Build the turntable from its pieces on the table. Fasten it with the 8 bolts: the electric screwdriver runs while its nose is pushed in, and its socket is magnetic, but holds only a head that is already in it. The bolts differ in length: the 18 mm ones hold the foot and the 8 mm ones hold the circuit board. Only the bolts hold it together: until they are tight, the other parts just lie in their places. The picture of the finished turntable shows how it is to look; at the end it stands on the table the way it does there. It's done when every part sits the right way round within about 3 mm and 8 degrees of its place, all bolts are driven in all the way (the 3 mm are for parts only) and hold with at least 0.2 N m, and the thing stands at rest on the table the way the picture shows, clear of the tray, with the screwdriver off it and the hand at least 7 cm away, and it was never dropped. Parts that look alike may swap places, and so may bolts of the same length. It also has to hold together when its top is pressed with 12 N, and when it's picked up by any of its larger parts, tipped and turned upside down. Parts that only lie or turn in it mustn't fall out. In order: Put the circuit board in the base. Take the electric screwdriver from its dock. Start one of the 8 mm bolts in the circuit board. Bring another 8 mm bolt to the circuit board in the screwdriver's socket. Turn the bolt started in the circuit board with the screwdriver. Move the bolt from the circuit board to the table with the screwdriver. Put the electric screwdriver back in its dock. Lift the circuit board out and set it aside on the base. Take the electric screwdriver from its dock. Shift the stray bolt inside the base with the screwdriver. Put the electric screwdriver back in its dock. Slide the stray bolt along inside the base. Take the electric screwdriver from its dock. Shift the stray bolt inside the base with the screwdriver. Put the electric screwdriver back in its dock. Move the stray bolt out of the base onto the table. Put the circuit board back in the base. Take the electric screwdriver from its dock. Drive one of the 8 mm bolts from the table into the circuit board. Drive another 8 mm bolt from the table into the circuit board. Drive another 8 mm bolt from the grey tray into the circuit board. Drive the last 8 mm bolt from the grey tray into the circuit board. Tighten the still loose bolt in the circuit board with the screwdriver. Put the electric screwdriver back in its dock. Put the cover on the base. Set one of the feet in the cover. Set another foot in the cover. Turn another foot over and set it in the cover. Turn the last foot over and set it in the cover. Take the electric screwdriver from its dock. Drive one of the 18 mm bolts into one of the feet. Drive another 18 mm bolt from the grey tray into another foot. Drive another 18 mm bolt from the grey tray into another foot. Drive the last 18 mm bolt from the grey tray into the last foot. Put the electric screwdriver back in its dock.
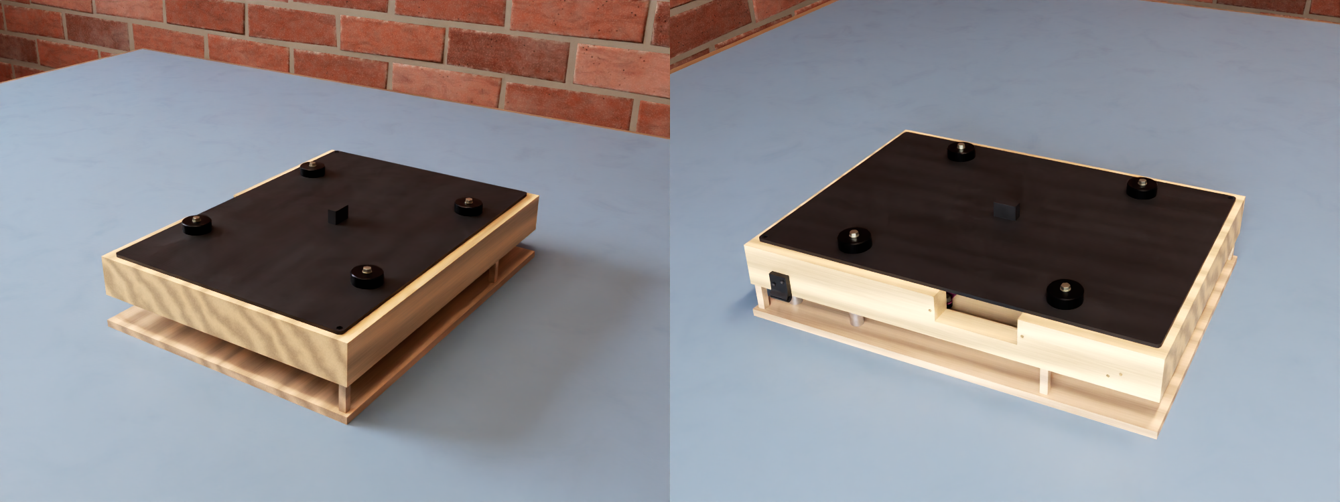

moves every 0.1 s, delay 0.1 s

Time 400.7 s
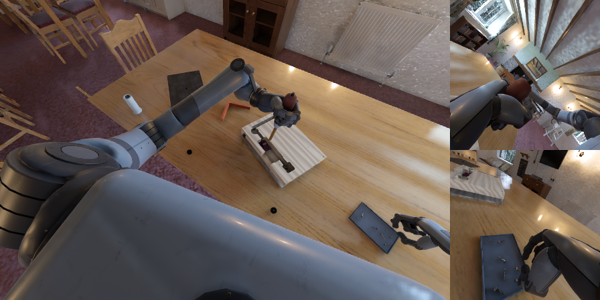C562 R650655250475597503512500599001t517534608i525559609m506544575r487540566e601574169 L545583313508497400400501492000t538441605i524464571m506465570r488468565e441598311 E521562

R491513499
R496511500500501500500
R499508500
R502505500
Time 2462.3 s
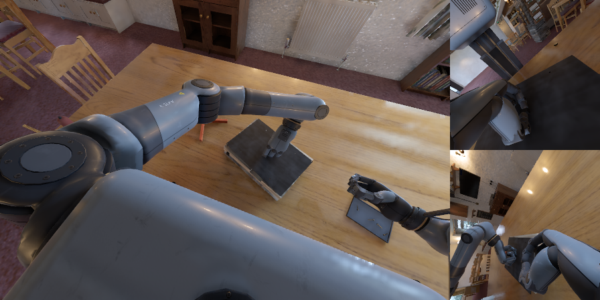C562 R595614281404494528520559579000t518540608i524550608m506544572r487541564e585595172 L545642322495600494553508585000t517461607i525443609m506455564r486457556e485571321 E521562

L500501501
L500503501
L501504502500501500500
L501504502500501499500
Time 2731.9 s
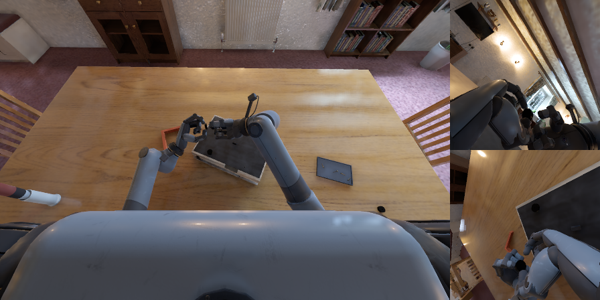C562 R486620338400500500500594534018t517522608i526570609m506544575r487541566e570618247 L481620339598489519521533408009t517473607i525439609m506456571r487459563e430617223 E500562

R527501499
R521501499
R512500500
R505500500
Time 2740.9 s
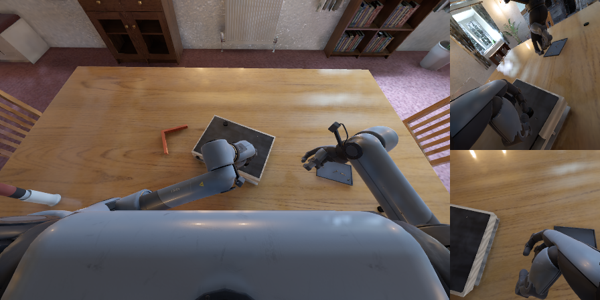C562 R574636304435569469543567560016t517524608i526568609m506544575r487540567e610590214 L519636308505600503425505434000t517464608i524448609m506456571r487459563e419613257 E500562

Li500501499
hold
Lt500499500i500501500
hold
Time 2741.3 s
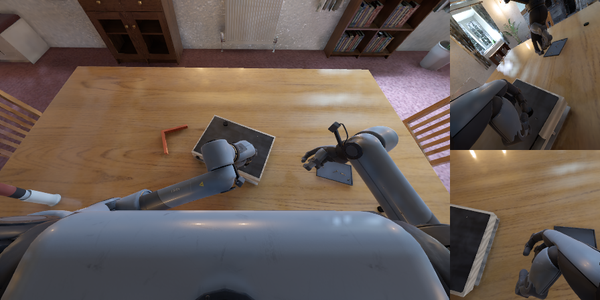C562 R574636304435569469543567560016t517524608i526568609m506544575r487540567e610590214 L519636308505600503425505434000t517463607i524449608m506456571r487459563e419613257 E500562

hold
Li500501500
hold
hold
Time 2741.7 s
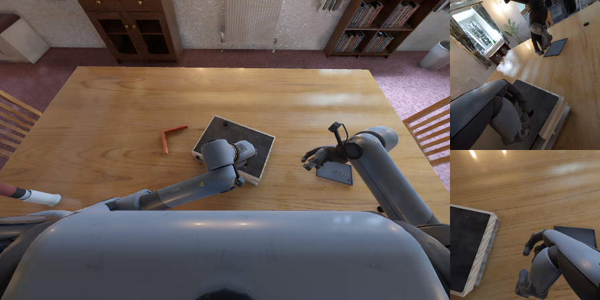C562 R574636304435569469543567560016t517524608i526568609m506544575r487540567e610590214 L519636308505600503425505434000t517463607i524449609m506456571r487459563e419613257 E500562

hold
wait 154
L500501499
L500503499
L500506498
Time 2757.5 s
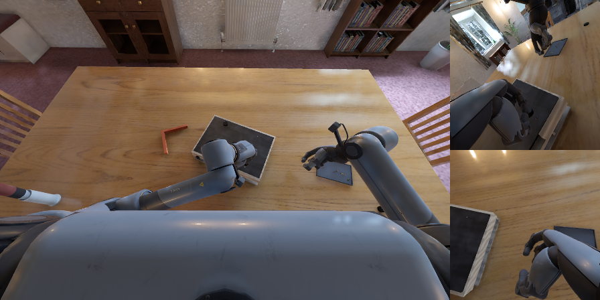C562 R574636304435569469543567560016t517524608i526568609m506544575r487540567e610590214 L519636308505600503425505434000t517463607i524449609m506456571r487459563e419613257 E500562

L500507497
L500507497
L500506498
L500504499
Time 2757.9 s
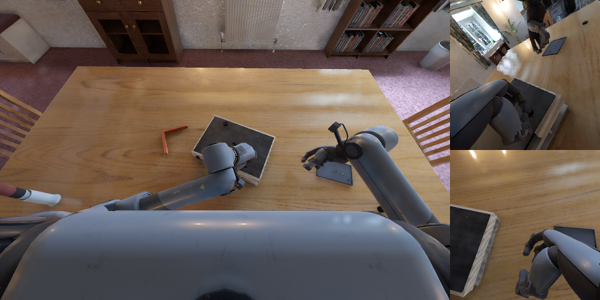C562 R574636304435569469543567560016t517524608i526568609m506544575r487540567e610590214 L520639307505600503425505434000t517463607i524449609m506456571r487459563e418614255 E500562

L499503500
L498502500
L498502500
L498502499
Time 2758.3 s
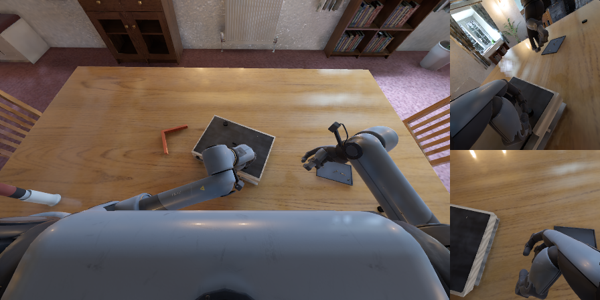C562 R574636304435569469543567560016t517524608i526568609m506544575r487540567e610590214 L519641307505600503425505434000t517463607i524449609m506456571r487459563e418614255 E500562

L498503499
L499503499t500498500
L499503499i500501500
L499502499t500498499
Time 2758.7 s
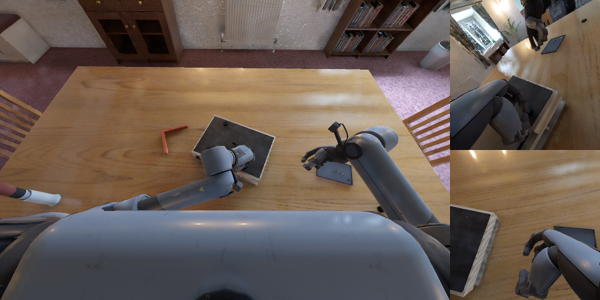C562 R574636304435569469543567560016t517524608i526568609m506544575r487540567e610590214 L518642307505600503425505434000t517463608i524450608m506456571r487459563e417613254 E500562

hold
hold
hold
Li500501500
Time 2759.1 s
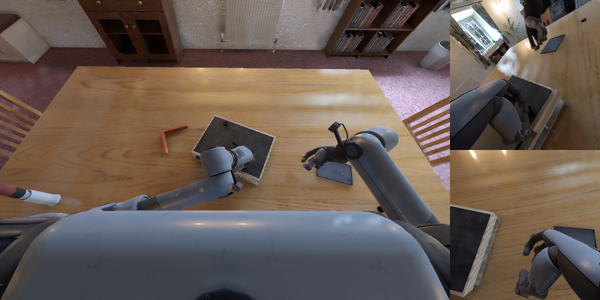C562 R574636304435569469543567560016t517524608i526568609m506544575r487540567e610590214 L518642306505600503425505434000t517463608i524450608m506456571r487459563e417613253 E500562

hold
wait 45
Lt500499499i500498500m500500501r500500501
Lt500501500i500494501m500500503r500500502
Lt500502500i500492501m500500504r500501503
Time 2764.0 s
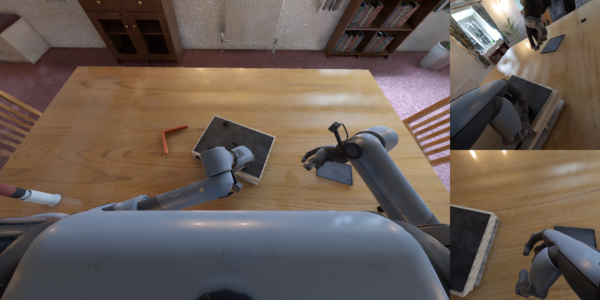C562 R574636304435569469543567560016t517524608i526568609m506544575r487540567e610590214 L518642306505600503425505434000t517463608i524450608m506456571r487459564e417613253 E500562

hold
hold
Lt500501500
Lt501501500
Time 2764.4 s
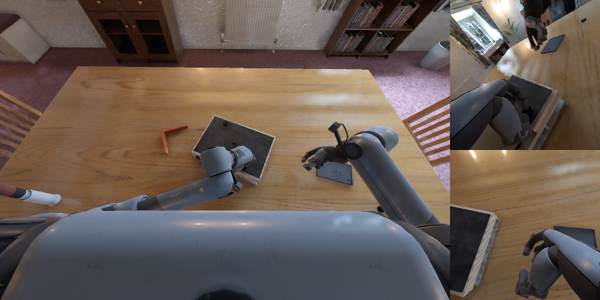C562 R574636304435569469543567560016t517524608i526568609m506544575r487540567e610590214 L518642306505600503425505434000t517465608i525442609m506456575r487460566e417613253 E500562

Lt501502500i500499500
L500499499
L499498499
L499497499
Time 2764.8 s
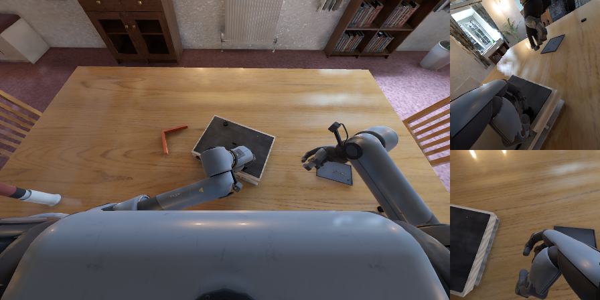C562 R574636304435569469543567560016t517524608i526568609m506544575r487540567e610590214 L518642306505600503425505434001t518467608i525442609m506456575r487460566e417613253 E500562

L500494500t499504500i500496500
L501489501t500511500i501491500
L501485501t499513500i501491499
L500485500t500512500i501494500
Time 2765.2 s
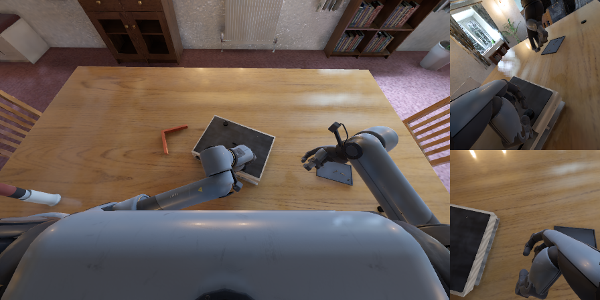C562 R574636304435569469543567560016t517524608i526568609m506544575r487540567e610590214 L518639306505600503425505434011t517473608i526436609m506456575r487460566e417613255 E500562

L500489500t500502500
Lt500497500
L500498500
hold
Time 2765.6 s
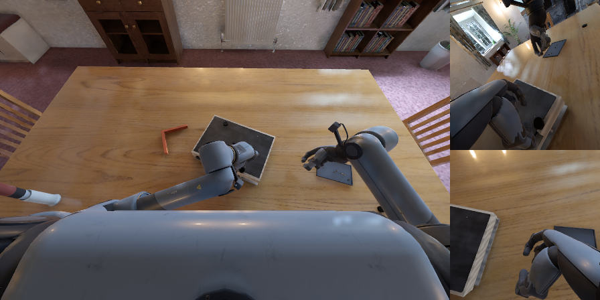C562 R574636304435569469543567560016t517524608i526568609m506544575r487540567e610590214 L518635306505600503425505434018t517478608i526432609m506456575r487460566e418613256 E500562

hold
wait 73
L500501499500499500500
L499504498500497500500
L498507496500494501500
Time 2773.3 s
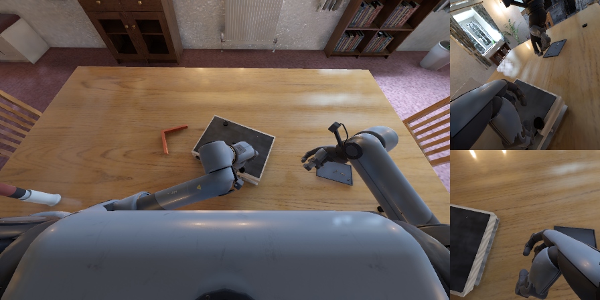C562 R574636304435569469543567560016t517524608i526568609m506544575r487540567e610590214 L518635306505600503426505433016t517477608i526432609m506456575r487460566e418614255 E500562

L497509495501491501500
L496511495501491501500
L497512495500493501500
L498510497
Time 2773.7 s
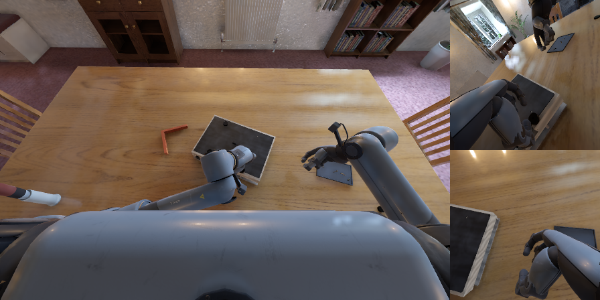C562 R574636304435569469543567560016t517524608i526568609m506544575r487540567e609590214 L517639304503600504434505425016t517477608i526432609m506456575r487460566e419615249 E500562

L499507499500499500500
hold
L500501500
hold
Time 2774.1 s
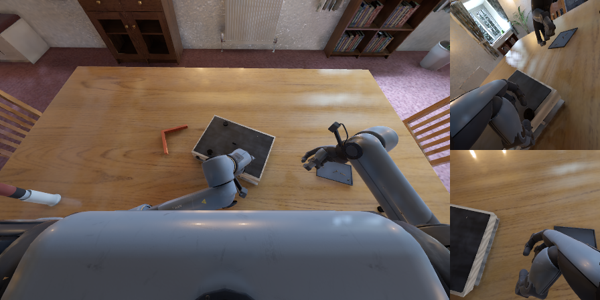C562 R574636304435569469543567560016t517524608i526568609m506544575r487540567e610590214 L516642304503600504436504423016t517477608i526432609m506456575r487460566e419615248 E500562

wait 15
L500501500
L500503500
L500504500
L499505500
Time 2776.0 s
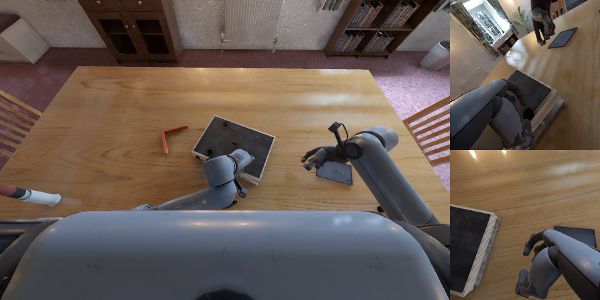C562 R574636304435569469543567560016t517524608i526568609m506544575r487540567e610590214 L517643304503600504436504423016t517477608i526432609m506456575r487460566e419615248 E500562

L500505500
L501504501
L502503502
L502502502
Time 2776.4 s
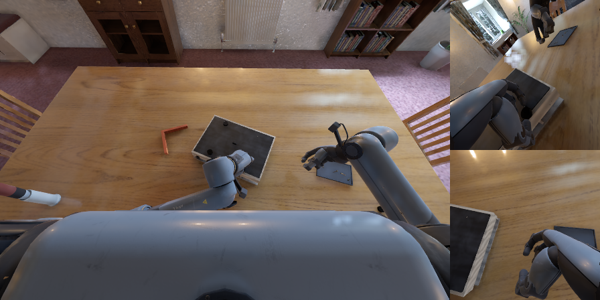C562 R574636304435569469543567560016t517524608i526568609m506544575r487540567e610590214 L517645304503600504436504423016t517477608i526432609m506456575r487460566e419615247 E500562

L503500503
L503499504
L503500504
L503500503
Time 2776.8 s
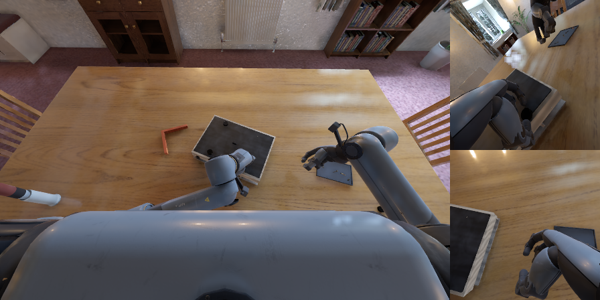C562 R574636304435569469543567560016t517524608i526568609m506544575r487540567e610590214 L518645306503600504436504423016t517477608i526432609m506456575r487460566e421616249 E500562

L503500503
L502500502
L502500502
hold
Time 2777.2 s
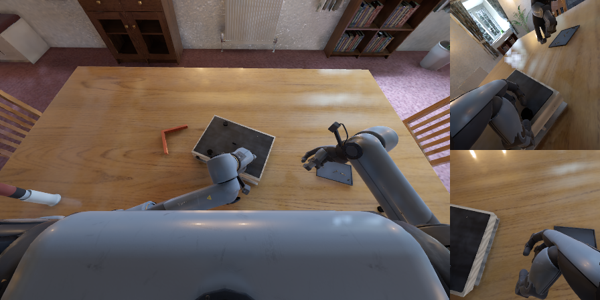C562 R574636304435569469543567560016t517524608i526568609m506544575r487540567e610590214 L519645307503600504436504423017t517477608i526432609m506456575r487460566e422616250 E500562

hold
hold
hold
Lt500499500
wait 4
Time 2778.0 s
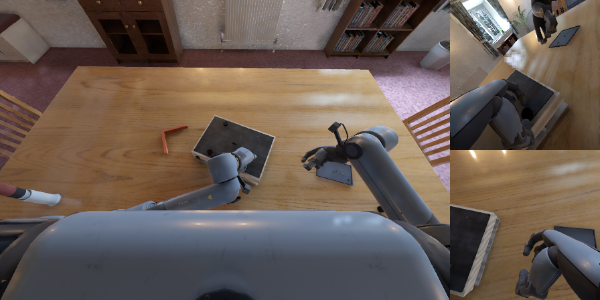C562 R574636304435569469543567560016t517524608i526568609m506544575r487540567e610590214 L519645307503600504436504423016t517476608i526432609m506456575r487460566e422616250 E500562

hold
hold
Lt500501500
hold
hold
hold
hold
hold
hold
hold
hold
hold
hold
hold
hold
Lt500500501
hold
hold
hold
hold
hold
hold
hold
Lt501500500
hold
hold
hold
hold
Lt500500499
hold
hold
Lt499500500
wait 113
L500499499
L501499498
L502500497
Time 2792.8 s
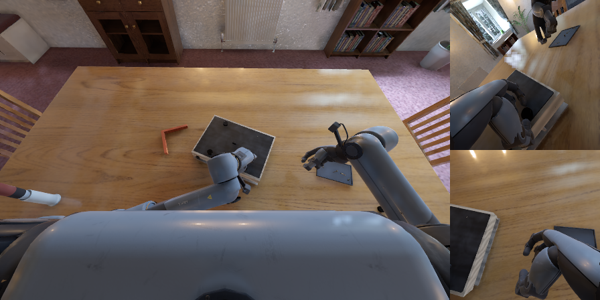C562 R574636304435569469543567560016t517524608i526568609m506544575r487540567e610590214 L519645306503600504436504423016t517476607i526432609m506456575r487460566e422616250 E500562

L503500498
hold
L501500501
L501501502
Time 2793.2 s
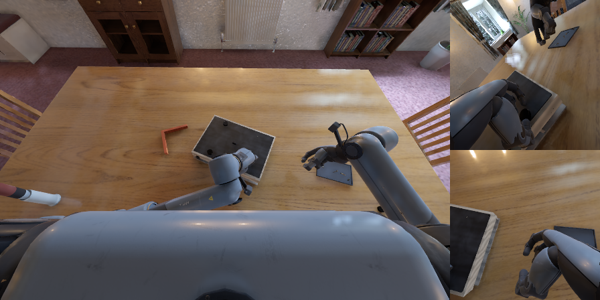C562 R574636304435569469543567560016t517524608i526568609m506544575r487540567e609590214 L520645306503600504436504423016t517476607i526432609m506456575r487460566e423616250 E500562

L501501503
L500500503
L500500502
L500501502
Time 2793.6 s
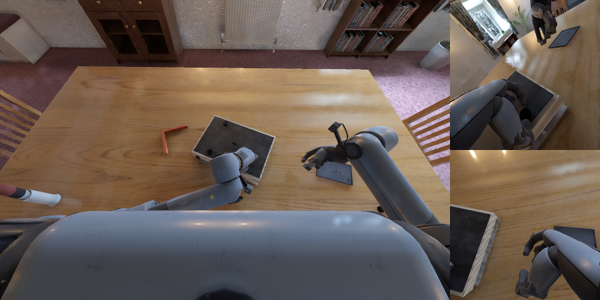C562 R574636304435569469543567560016t517524608i526568609m506544575r487540567e609590214 L521645307503600504436504423016t517476607i526432609m506456575r487460566e423616251 E500562

hold
hold
Lt500500501
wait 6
Lt501501500
hold
hold
L501500500
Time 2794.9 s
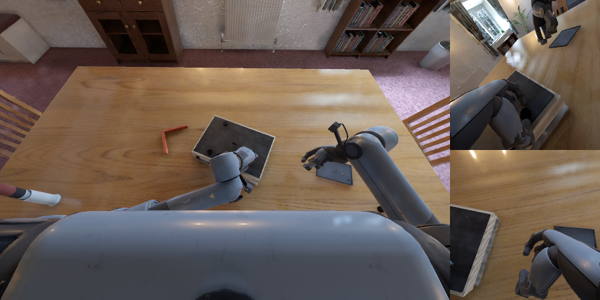C562 R574636304435569469543567560016t517524608i526568609m506544575r487540567e610590214 L521645307503600504436504423016t518476607i526432609m506456575r487460566e423616251 E500562

hold
hold
hold
Lt500500501
hold
hold
hold
hold
Lt499500500
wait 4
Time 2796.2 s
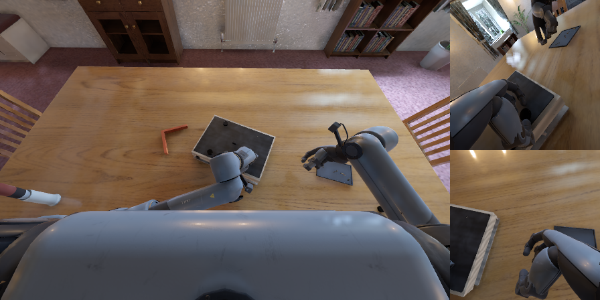C562 R574636304435569469543567560016t517524608i526568609m506544575r487540567e610590214 L521645307503600504436504423016t517476607i526432609m506456575r487460566e423616251 E500562

hold
hold
hold
hold
hold
Lt501500500
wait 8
Lt500500501
hold
hold
hold
hold
hold
hold
Lt500501500
hold
hold
L499500499501499500500
L499499499
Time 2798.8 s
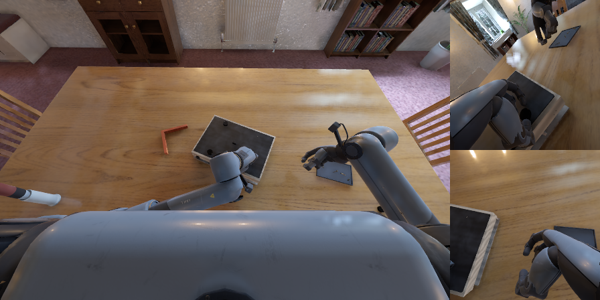C562 R574636304435569469543567560016t517524608i526568609m506544575r487540567e609590214 L521645307503600504436505423016t517476608i526432609m506456575r487460566e423616250 E500562

L499498500500500500500t499500500
L499496500
L499490500
L500485500t501500500
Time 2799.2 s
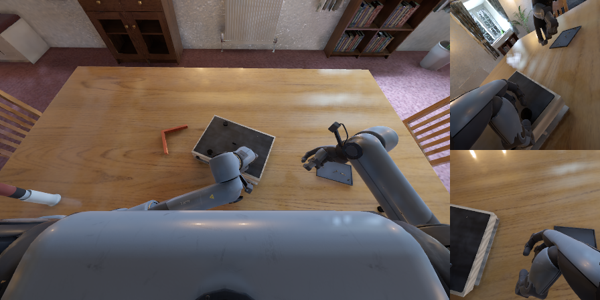C562 R574636304435569469543567560016t517524608i526568609m506544575r487540567e610590214 L520643307502600504437505423016t517476608i526432609m506456575r487460566e423616251 E500562

L501484500t501500500
L500486499
L500491499
hold
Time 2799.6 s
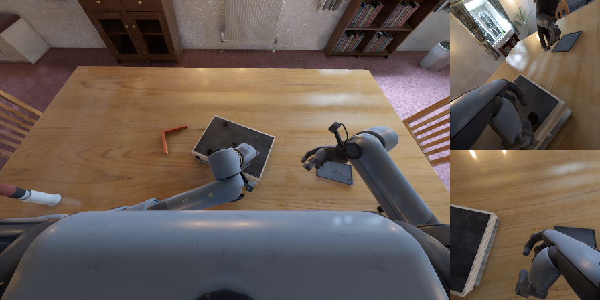C562 R574636304435569469543567560016t517524608i526568609m506544575r487540567e609590214 L521637307503600504437505423016t518476608i526432609m506456575r487460566e424616252 E500562

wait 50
R501500500
R506501497501500498500
R512502494502499496500
R522503489503499494500
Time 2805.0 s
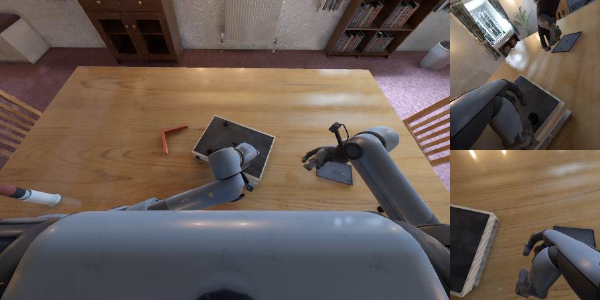C562 R576636303437571469544566561016t517524608i526568609m506544575r487540567e609589212 L521637307503600504437505423016t518476608i526432609m506456575r487460566e425616252 E500562

R532505484505499492500
R538507481506498490500
R541507481506498489500
R542507481506498489500
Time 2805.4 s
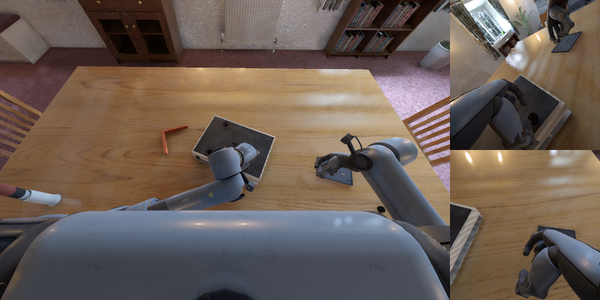C562 R591639297447581474550555567016t517524608i526568609m506544575r487540567e607583200 L521637307503600504436505423016t518476608i526432609m506456575r487460566e424616252 E500562

R541507481506498488500
R541507480506498488500
R542508479506498489500
R542508478507498489500
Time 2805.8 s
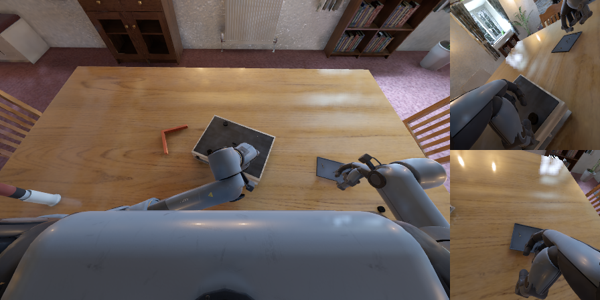C562 R610642289463591481556539573016t517524608i526568609m506544575r487540567e601578189 L521637307503600504436505423016t518476608i526432609m506456575r487460566e425616252 E500562

R544508477507498488500e473505480
R543509477507498489500e466519486
R542510478507498489500e467522491
R541510479507498489500e473517495
